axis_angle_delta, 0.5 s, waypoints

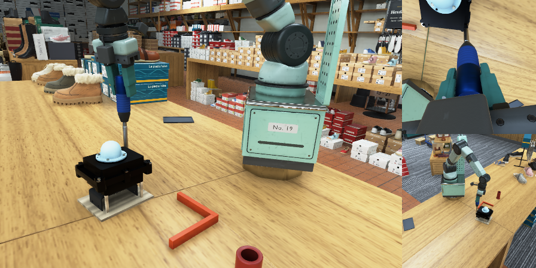R 398 223 261, -5 -20 -98, 97 -24 0, 34. Camera 81 870 389, 17 -93 -32, -98 -19 4

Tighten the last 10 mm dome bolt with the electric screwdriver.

position: -0.2 0.2 2.4; rotation: 0.90 0.44 0.05 0.3; gripper: 2.4
